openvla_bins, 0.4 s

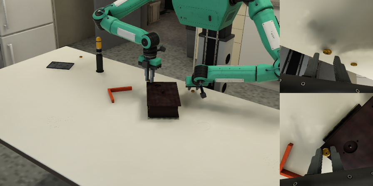R 49 -71 1826, -1 89 45, 80 28 -53, 19. L 286 -28 1907, -5 31 95, -100 2 -5, 33. Base. Camera 860, 1 -89 -45

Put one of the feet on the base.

128 133 130 128 128 128 0 128 132 130 128 128 128 75 128 128 128
